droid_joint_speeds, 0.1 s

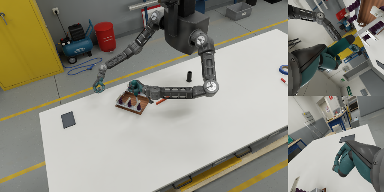R joints 33 20 -17 58 79 -44 8, 705 -186 113, 9 85 -52, 99 -14 -5, 0, tips 18 39 106, 19 50 107, 7 44 70, -10 40 62. L joints 41 49 -54 99 -38 29 7, 601 81 297, 85 -53 -5, 53 85 4, 0, tips 36 -63 103, 20 -36 69, 6 -35 68, -9 -32 62. Torso joints 385. Base. Camera 1079 1096 1340, -36 -60 -71, -81 59 -8

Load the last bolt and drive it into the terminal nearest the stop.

[0.00, 0.00, 0.00, 0.00, 0.00, 0.00, 0.00, 1.00, 0.000, 0.000, 0.000, 0.000, 0.000, 0.000, 0.000, 0.000, 0.000, 0.000, 0.000, 0.000, 0.00, 0.00, -0.02, 0.03, -0.01, -0.04, 0.01, 1.00, 0.000, 0.000, 0.000, 0.000, 0.000, 0.000, 0.000, 0.000, 0.000, 0.000, 0.000, 0.000, 0.000, 0.000, 0.000, 0.00]
